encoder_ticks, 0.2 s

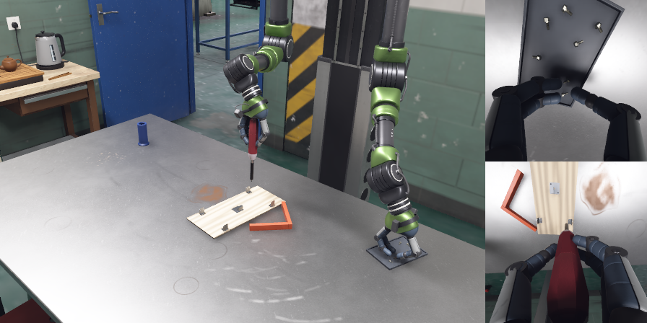R joints -17 -11 109 38 -86 106, 374 -62 214, 0 -1 -100, 3 -100 1, 19, tips 0 -18 145, 12 18 146, -12 17 146. L joints 31 -2 64 -48 -43 -95, 357 453 14, 4 2 -100, 10 99 2, 12, tips 0 15 129, 12 -14 131, -12 -14 130. Torso joints 827. Base. Camera 1408 800 836, -67 -59 -46, -67 75 2
1852,1917,3284,2475,1074,3258,19,0,-18,145,12,18,146,-12,17,146,2405,2021,2775,1499,1555,963,12,0,15,129,12,-14,131,-12,-14,130,827,0,0,2048

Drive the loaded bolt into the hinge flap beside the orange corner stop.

1748,1976,3213,2486,1090,3249,4,0,0,138,12,1,138,-12,2,140,2405,2021,2775,1499,1556,963,12,0,15,129,12,-14,130,-12,-14,130,827,0,0,2048
